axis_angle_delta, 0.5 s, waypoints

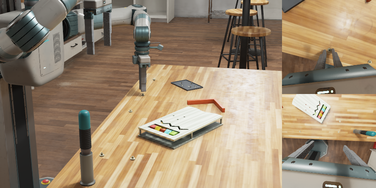R 463 -241 360, 0 0 -100, 0 -100 0, 128. L 423 310 37, 0 0 -100, 52 -85 0, 24. Base. Camera 1136 -1682 720, -32 89 -32, 94 34 -1

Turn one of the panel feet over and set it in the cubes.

right position: 0.0 0.0 0.0
left position: 0.1 -0.1 -2.3; rotation: -0.92 -0.40 -0.04 0.5; gripper: 1.4
base: 0.0 0.0 0.0
